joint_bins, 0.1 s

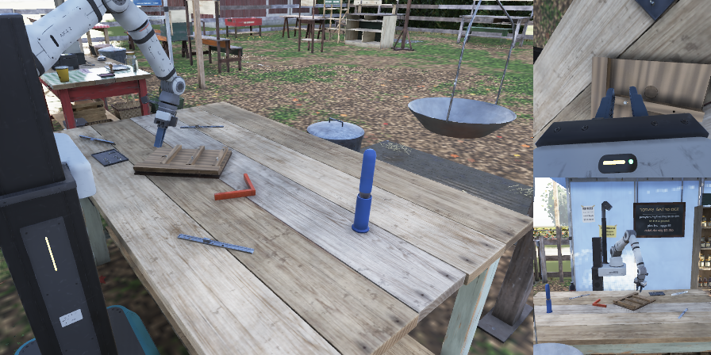R joints 66 56 93 7 55 -126, 280 -436 87, -8 41 -91, 81 -51 -30, 25. Torso joints 585. Base. Camera -1012 9 578, 73 -53 -44, -59 -81 0

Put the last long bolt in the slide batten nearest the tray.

120 128 126 116 134 141 58 128 128 128 128
